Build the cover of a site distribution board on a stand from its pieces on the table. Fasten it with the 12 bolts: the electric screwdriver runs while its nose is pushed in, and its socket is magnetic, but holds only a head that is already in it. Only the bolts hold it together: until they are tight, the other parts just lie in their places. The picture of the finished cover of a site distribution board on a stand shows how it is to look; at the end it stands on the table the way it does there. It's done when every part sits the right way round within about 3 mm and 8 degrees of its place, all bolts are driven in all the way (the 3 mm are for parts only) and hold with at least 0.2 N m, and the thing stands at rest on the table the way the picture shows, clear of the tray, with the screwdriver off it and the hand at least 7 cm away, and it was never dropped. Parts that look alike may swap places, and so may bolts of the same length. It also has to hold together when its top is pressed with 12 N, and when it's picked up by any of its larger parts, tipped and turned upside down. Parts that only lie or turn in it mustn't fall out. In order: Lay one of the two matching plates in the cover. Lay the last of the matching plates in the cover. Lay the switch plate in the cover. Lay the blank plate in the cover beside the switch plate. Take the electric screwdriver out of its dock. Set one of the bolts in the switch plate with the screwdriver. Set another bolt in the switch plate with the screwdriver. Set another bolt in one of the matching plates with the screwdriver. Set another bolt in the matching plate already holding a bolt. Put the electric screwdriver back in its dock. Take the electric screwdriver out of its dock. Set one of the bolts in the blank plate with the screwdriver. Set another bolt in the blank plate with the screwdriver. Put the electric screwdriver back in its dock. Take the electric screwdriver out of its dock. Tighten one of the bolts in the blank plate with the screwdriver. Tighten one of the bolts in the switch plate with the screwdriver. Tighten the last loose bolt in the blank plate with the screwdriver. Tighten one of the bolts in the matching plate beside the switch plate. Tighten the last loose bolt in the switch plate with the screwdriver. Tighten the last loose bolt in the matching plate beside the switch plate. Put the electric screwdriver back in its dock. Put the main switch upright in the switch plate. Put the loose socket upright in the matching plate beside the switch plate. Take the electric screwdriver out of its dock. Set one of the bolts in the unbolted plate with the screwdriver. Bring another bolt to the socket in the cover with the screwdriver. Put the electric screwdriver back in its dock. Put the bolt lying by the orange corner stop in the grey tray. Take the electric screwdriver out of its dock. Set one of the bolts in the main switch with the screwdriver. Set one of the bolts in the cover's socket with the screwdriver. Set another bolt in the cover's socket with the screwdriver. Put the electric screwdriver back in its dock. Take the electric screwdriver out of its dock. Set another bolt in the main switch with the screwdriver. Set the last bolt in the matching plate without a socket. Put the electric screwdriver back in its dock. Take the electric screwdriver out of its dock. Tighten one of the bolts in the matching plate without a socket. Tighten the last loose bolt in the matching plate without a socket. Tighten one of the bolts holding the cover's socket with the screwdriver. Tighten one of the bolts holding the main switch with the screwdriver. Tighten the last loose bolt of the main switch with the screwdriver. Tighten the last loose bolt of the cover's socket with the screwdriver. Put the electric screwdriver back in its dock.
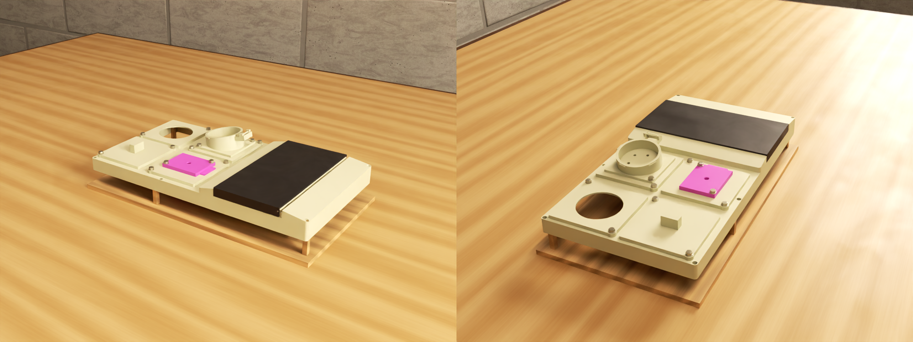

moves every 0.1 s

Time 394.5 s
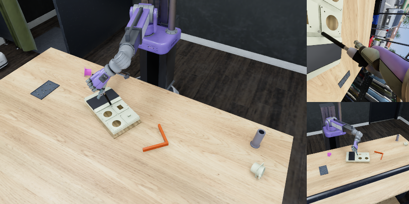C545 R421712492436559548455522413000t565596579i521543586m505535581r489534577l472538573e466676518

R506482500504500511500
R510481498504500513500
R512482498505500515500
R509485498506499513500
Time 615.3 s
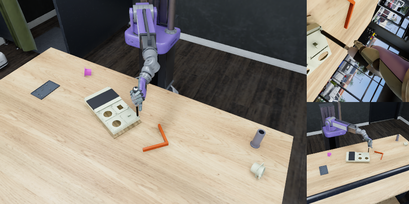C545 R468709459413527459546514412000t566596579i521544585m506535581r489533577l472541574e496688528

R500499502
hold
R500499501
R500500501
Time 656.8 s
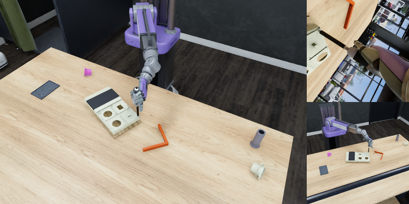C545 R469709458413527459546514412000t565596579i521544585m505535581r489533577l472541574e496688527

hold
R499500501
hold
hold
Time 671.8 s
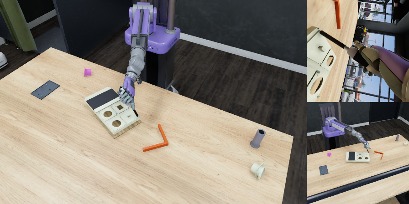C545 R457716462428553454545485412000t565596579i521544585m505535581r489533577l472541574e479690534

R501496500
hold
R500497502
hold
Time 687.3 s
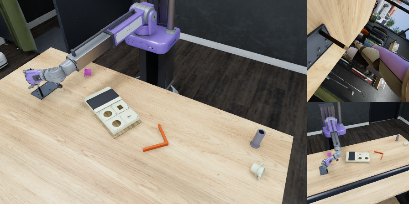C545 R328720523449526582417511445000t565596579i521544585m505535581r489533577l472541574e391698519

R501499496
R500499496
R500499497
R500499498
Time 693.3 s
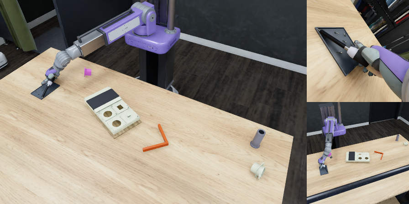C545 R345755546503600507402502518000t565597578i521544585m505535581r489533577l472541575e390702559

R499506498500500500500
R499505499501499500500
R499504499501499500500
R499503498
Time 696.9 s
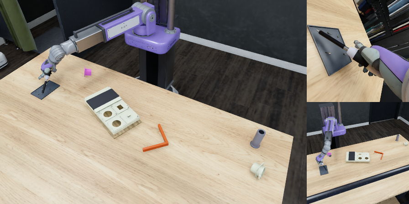C545 R342743550506596526400503509000t565596579i521544585m505535581r489533577l472541574e386692556

hold
hold
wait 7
R501496501
R501494500
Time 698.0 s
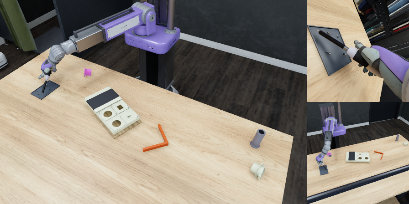C545 R342742550506596526400503509000t565596579i521544585m505535581r489533577l472541574e386692556

R503489497500498500500
R505483492502496500500
R509477486504495501500
R514473480506493501500
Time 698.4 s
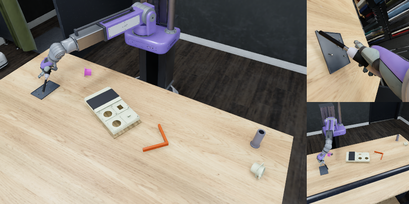C545 R345735546503595531400502503000t565596579i521544585m505535581r489533577l472541574e388687553

R519472475507490502500
R522471470509487502500
R525472467510487502500
R527472465510487503500
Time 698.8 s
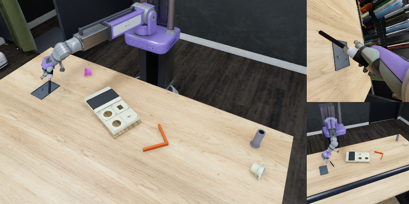C545 R354723533494590543401500485000t565596579i521544585m505535581r489533577l472541574e398679541

R529474466510487503500
R530477466511486503500
R532481466511486503500
R533485466510487503500
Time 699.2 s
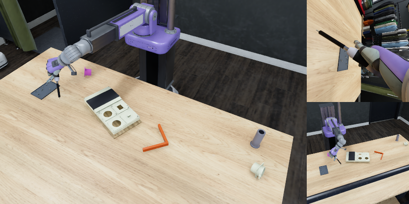C545 R367715518479581555406499465000t565596579i521544585m505535581r489533577l472541574e413675527

R535486467510487504500
R535487468510487504500
R536488469510488504500
R539489469510488505500
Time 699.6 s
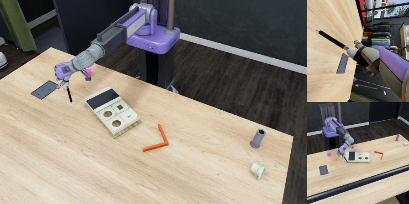C545 R381709504463570561414500448000t565596579i521544585m505535581r489533577l472541574e429674515

R541489470510488505500
R541489470510488505500
R542490471510489505500
R544491474509489506500
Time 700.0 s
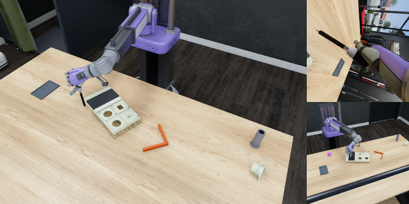C545 R399705491447556563425503434000t565596579i521544585m505535581r489533577l472541574e448675505

R546492476509489506500
R548493477509489506500
R548493479509490506500
R548493481509490506500
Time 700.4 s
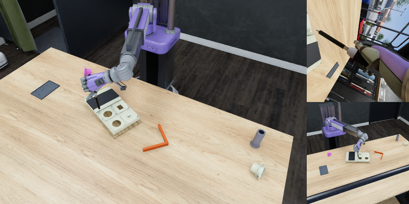C545 R419702481432541561436506424000t565596579i521544585m505535581r489533577l472541574e469677499

R547494483508490506500
R547496483507491506500
R543501485506493505500
R538506487505494504500
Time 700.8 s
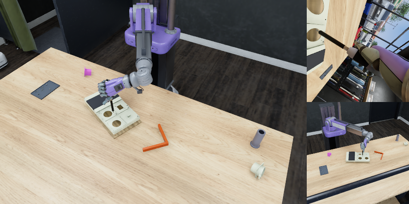C545 R438701473422529555445509417000t565596579i521544585m505535581r489533577l472541574e488681495

R530508490503496503500
R522509493
R514507496500499500500
R506505499
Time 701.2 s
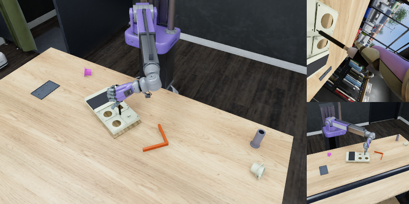C545 R447705470419525553448510415000t565596579i521544585m505535581r489533577l472541574e498686493

R501502501500500500500
hold
R500498502500500499500
hold
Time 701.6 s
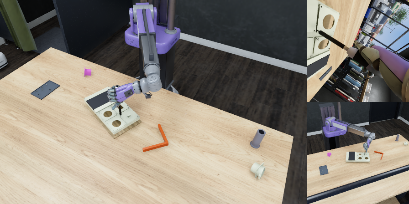C545 R447706470419525553448510416000t565596579i521544585m505535581r489533577l472541574e498687493

R500498501
hold
hold
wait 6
R500499502
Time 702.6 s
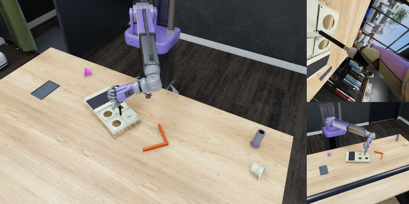C545 R447706470419525553448510415000t565596579i521544585m505535581r489533577l472541574e498687493

R500499503
R500499504
R500499504
R499500503
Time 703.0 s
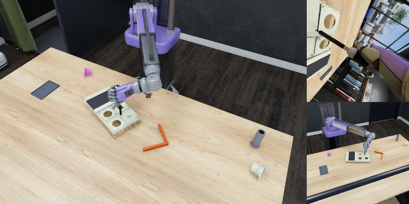C545 R447706471419525553448510415000t565596579i521544585m505535581r489533577l472541574e498687494

R499501502
R499501501
R500500501
R500500501
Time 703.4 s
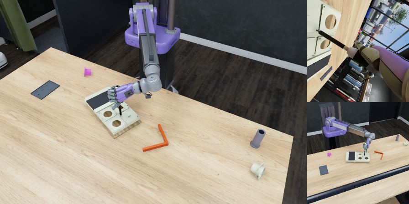C545 R447707471419525553448510415000t565596579i521544585m505535581r489533577l472541574e498688494

hold
hold
hold
R500499501
hold
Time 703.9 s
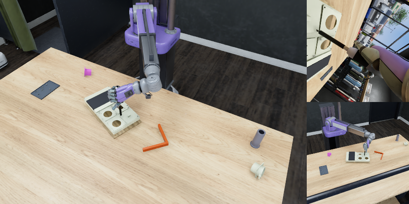C545 R447707471419525553448510415000t565596579i521544585m505535581r489533577l472541574e498688494

hold
hold
hold
hold
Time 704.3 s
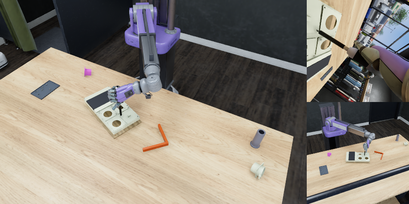C545 R447707471419525553448510415000t565596579i521544585m505535581r489533577l472541574e498688494

R499497502
hold
R498497501
R497498501
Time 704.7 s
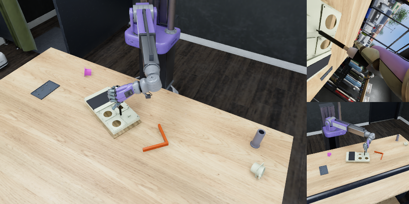C545 R446707471419525553448510415000t565596579i521544585m505535581r489533577l472541574e498688494

hold
R499499502
hold
R500500501
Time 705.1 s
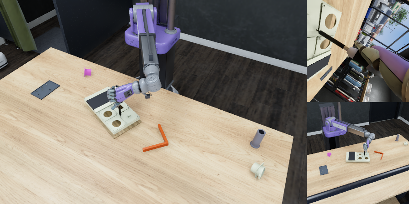C545 R446707471419525553448510415000t565596579i521544585m505535581r489533577l472541574e498688494

hold
hold
R499498502
hold
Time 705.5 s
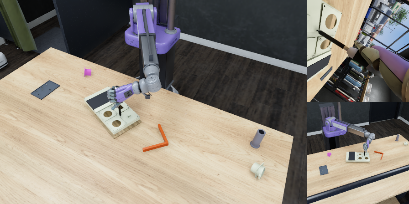C545 R446708471419525553448510415000t565596579i521544585m505535581r489533577l472541574e498688494

hold
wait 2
R500499501
hold
R500500502
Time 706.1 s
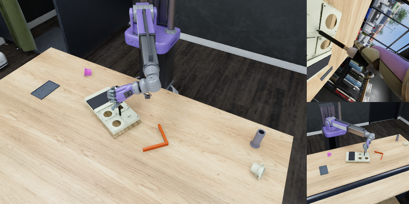C545 R446708471419525553448510415000t565596579i521544585m505535581r489533577l472541574e498688494

R500500503
R500499504
hold
hold
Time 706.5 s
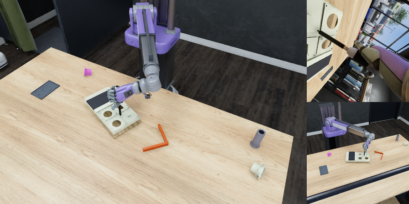C545 R446708472419525553448510415000t565596579i521544585m505535581r489533577l472541574e498689495

R500499502
hold
R499500501
hold
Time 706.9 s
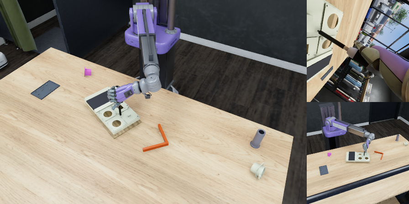C545 R446709472419525553448510415000t565596579i521544585m505535581r489533577l472541574e498689495

hold
hold
hold
R500499501
R500500501
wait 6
R500498502
